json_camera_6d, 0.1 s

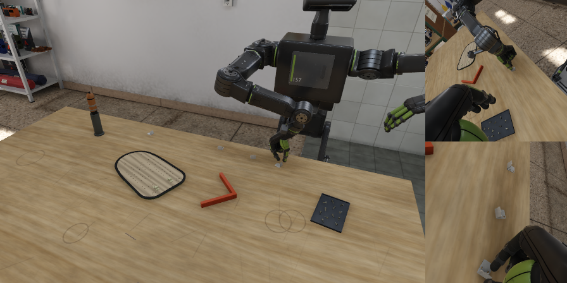R 274 68 1178, 20 91 36, -71 -12 70, 4, tips 15 33 125, 16 60 125, 7 44 74, -10 40 66, -21 39 59. L 595 -38 890, 0 84 54, 93 20 -31, 96, tips 15 12 123, 21 -106 124, 4 -106 125, -13 -107 122, -28 -104 102. Base. Camera 728, 0 -84 -54
{"right": {"position": [0.274, 0.068, 1.178], "rotation": [-0.680, 0.394, -0.618, -0.706, -0.124, 0.697], "gripper": 0.004, "thumb": [0.015, 0.033, 0.125], "index": [0.016, 0.060, 0.125], "middle": [0.007, 0.044, 0.074], "ring": [-0.010, 0.040, 0.066], "little": [-0.021, 0.039, 0.059]}, "left": {"position": [0.595, -0.038, 0.890], "rotation": [0.372, -0.501, 0.781, 0.928, 0.201, -0.313], "gripper": 0.096, "thumb": [0.015, 0.012, 0.123], "index": [0.021, -0.106, 0.124], "middle": [0.004, -0.106, 0.125], "ring": [-0.013, -0.107, 0.122], "little": [-0.028, -0.104, 0.102]}, "base": [0.000, 0.000, 0.000]}

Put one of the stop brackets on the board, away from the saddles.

{"right": {"position": [0.273, 0.076, 1.184], "rotation": [-0.683, 0.393, -0.616, -0.704, -0.127, 0.699], "gripper": 0.004, "thumb": [0.015, 0.033, 0.125], "index": [0.015, 0.060, 0.126], "middle": [0.007, 0.044, 0.074], "ring": [-0.010, 0.040, 0.066], "little": [-0.021, 0.039, 0.060]}, "left": {"position": [0.595, -0.038, 0.890], "rotation": [0.372, -0.501, 0.781, 0.928, 0.201, -0.313], "gripper": 0.096, "thumb": [0.015, 0.012, 0.123], "index": [0.021, -0.106, 0.124], "middle": [0.004, -0.106, 0.125], "ring": [-0.013, -0.107, 0.122], "little": [-0.028, -0.104, 0.102]}, "base": [0.000, 0.000, 0.000]}
